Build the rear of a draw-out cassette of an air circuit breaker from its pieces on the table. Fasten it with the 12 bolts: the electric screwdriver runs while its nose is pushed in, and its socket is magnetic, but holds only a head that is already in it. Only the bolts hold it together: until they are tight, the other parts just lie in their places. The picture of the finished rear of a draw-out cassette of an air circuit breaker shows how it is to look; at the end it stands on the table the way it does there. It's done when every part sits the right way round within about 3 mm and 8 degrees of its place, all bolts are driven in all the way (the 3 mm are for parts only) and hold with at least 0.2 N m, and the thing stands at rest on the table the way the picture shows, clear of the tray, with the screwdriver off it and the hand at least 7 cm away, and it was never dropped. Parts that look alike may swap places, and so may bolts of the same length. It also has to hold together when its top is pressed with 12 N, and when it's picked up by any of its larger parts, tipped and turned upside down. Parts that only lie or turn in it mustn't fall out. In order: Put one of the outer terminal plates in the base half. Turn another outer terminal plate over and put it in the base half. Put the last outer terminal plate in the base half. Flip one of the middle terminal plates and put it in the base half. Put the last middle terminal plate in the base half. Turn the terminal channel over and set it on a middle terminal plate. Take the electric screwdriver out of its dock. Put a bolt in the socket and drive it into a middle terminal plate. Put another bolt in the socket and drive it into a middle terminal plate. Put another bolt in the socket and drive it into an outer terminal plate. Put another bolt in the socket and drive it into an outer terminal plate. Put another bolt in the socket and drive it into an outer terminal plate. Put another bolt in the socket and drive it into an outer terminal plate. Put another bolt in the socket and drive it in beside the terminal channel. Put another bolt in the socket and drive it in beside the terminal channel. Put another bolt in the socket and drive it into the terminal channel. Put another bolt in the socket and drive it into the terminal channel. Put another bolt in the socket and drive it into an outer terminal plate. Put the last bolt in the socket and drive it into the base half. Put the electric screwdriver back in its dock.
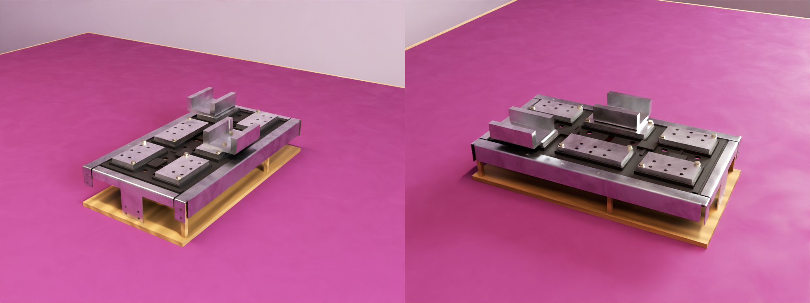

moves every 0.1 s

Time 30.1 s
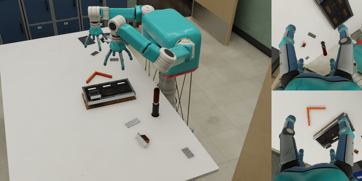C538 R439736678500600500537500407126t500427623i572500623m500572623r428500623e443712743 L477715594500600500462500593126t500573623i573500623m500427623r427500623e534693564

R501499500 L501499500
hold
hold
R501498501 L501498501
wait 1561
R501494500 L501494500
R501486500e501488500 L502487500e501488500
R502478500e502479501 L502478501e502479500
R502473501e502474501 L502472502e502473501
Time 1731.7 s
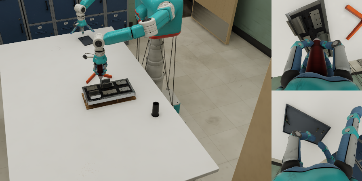C538 R390793826500600500478500597013t500487611i594500610m500513611r408500612e438711874 L447761636498600500427498569026t500521622i520500622m500481622r481500622e518691645

Li461498468m502539468r537497472
Li461498468m502539468r537497472
Li461498468m502539468r537497472
Li461498468m502539468r537497472
Li461498468m502539468r537497472e500507499
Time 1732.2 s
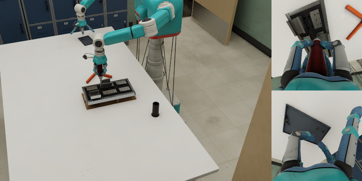C538 R390793826500600500478500597013t500487611i594500610m500513611r408500612e438711874 L447761636498600500427498569026t500521622i520500622m500481622r481500622e518691645

L501504500i461498468m502539468r537497472
L501505500i461498468m502539468r537497472
L501505500i461498468m502539468r537497472
L502505500i461498468m502539468r537497472
L502505500i461498468m502539468r537497472
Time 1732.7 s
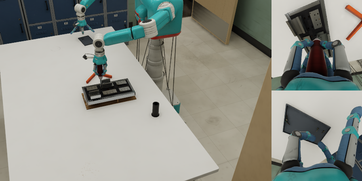C538 R390793826499600500478500597013t500487611i594500610m500513611r408500612e438712874 L447761636497600500427498569026t500521622i519500622m500481622r481500622e518692645

L501506500i461498468m502539468r537497472
Li461498468m502539468r537497472
L502506500i461498469m502539469r537497472
L502507500i461498469m502539469r537497472
Li461498468m502539468r537497472
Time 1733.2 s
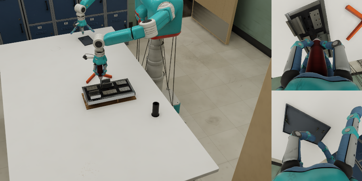C538 R390793826499600500478500597013t500487611i594500610m500513611r408500612e438712874 L447761636497600500427498569026t500521622i519500622m500481622r481500622e518692645

Li461498468m502539468r537497472
Li461498468m502539468r537497472
Li461498468m502539469r537497472
Li461498468m502539469r537497472
L502507500i461498468m502539468r537497471
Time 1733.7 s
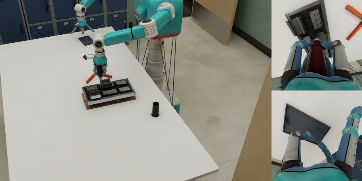C538 R390793826500600500478500597013t500487611i594500610m500513611r408500612e438712874 L447762636497600500427498569026t500521622i519500622m500481622r481500622e518693645

Li461498468m502539468r537497472
Li461498469m502539469r537497472
Li461498468m502538469r537497472
Li461498469m502539469r537497472
L501507500i461498468m502539468r537497472
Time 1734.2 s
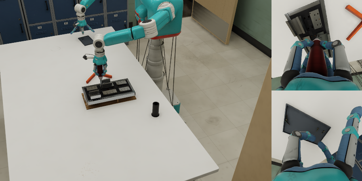C538 R390793826499600500478500597013t500487611i594500610m500513611r408500612e438712874 L447762636497600500427498569026t500521622i519500622m500481622r481500622e518693645

Li461498468m502539468r537497472
Li461498468m502538469r537497472
Li461498468m502538469r537497472
Li461498468m502538469r537497472
Li461498468m502538469r537497472
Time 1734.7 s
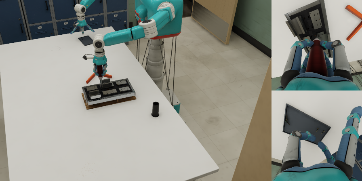C538 R390793826499600500478500597013t500487611i594500610m500513611r408500612e438712874 L447762636497600500427498569026t500521622i519500622m500481622r481500622e518693645

Li461498468m502538469r537497472
L502507500i461498468m502538469r537497472
Li461498468m502538469r537498472
Lt500471482i461498468m502538469r537498472
Li461498468m502538469r537498472
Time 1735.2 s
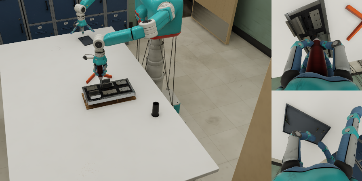C538 R390793826499600500478500597013t500487611i594500610m500513611r408500612e438712874 L447762636497600500427498569026t500521622i519500622m500481622r481500622e518693645

Li461498468m502538469r537498472
Li461498468m502538469r537498471
Li461498468m502538469r537498471
Li461498468m502538469r537498472
Li461498468m502538469r536498472
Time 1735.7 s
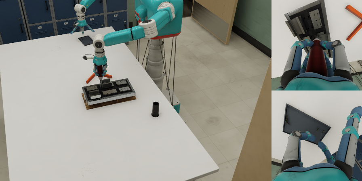C538 R390793826499600500478500597013t500487611i594500610m500513611r408500612e438712874 L447762636497600500427498568026t500521622i519500622m500481622r481500621e518693645

L502507500i461498468m502538469r536498472
Li461498468m502538469r537498472
Li461498468m502538469r536498472
Li461498468m502538469r536498472
Li461498468m502538469r536498472
Li461498468m502538469r536498472
Li461498468m502538469r536498472
Li461498468m502538469r536498472
Li461498468m502538469r536498472
Li461498468m502538469r536498472
Li461498468m502538469r536498472
Li461498468m502538469r536498472
R500501500 Li461498468m502538469r536498472
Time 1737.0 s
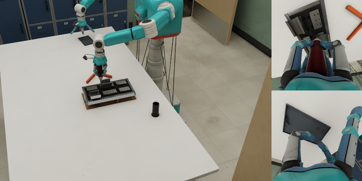C538 R390793826499600500478500597013t500487611i594500610m500513611r408500612e438712874 L447762636497600500427498569026t500521622i520500622m500481622r481500621e518693645

R500504500 Li461498468m502538469r536498472
R500508500500501500500 Li461498468m502538469r536498472
R500511500 Li461498468m502538469r536498472
R501515500500501500500 Li461498468m502538469r536498472
R501517500 Li461498468m502538469r536498472
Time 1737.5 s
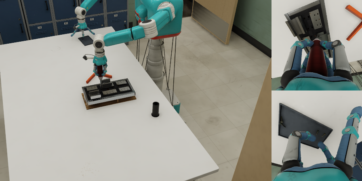C538 R390800827500600499479500598013t500487611i594500610m500513611r408500612e438715873 L447762636497600500427498569026t500521622i520500622m500481622r481500621e518693645

R500515500500501500500 Lt500471481i461498468m502538469r536498472
R500512500 Li461498468m502538470r536498472
R500509500 Li461498468m502538470r536498472
R500506500 Li461498468m502538469r536498472
R500503500 Li461498468m502538469r536498472
